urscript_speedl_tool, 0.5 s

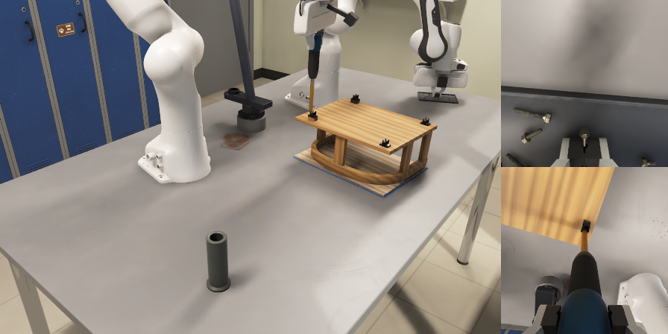R 169 272 1193, 1 100 -1, -50 0 -87, 34. L 755 604 1739, 0 100 0, 99 0 -16, 2. Camera 620, 0 47 88, 100 0 0

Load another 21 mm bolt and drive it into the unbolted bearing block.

speedl(in_tool([0.000, 0.000, 0.008, 0.00, 0.00, 0.00]), a=5) # right
rq_move(254) # right
speedl(in_tool([0.000, 0.000, 0.000, 0.00, 0.00, 0.00]), a=5) # left
rq_move(254) # left
